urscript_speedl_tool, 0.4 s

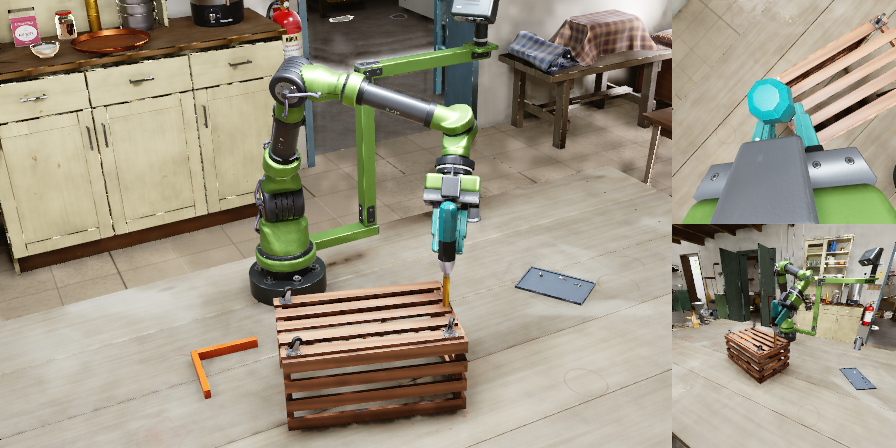R 163 712 1279, -14 80 -59, -97 0 23, 29. Camera 981, -2 46 89, 100 4 0

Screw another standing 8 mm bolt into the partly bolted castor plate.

speedl(in_tool([0.004, -0.001, -0.003, 0.00, 0.00, 0.00]), a=5)
rq_move(255)
